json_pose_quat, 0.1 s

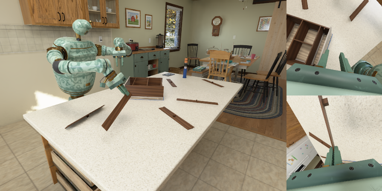R 760 -324 917, 54 26 -80, -84 9 -54, 3. L 470 73 1007, 27 -44 -86, -89 -45 -5, 34. Base. Camera 1214 -1100 1240, -38 86 -35, 91 41 0
{"right": {"position": [0.760, -0.324, 0.917], "rotation": [0.301, -0.666, 0.675, -0.101], "gripper": 0.003}, "left": {"position": [0.470, 0.073, 1.007], "rotation": [0.119, 0.816, -0.512, 0.239], "gripper": 0.034}, "base": [0.000, 0.000, 0.000]}

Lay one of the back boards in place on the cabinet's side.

{"right": {"position": [0.747, -0.298, 0.960], "rotation": [0.287, -0.627, 0.724, -0.015], "gripper": 0.000}, "left": {"position": [0.464, 0.045, 0.996], "rotation": [0.153, 0.805, -0.514, 0.252], "gripper": 0.024}}
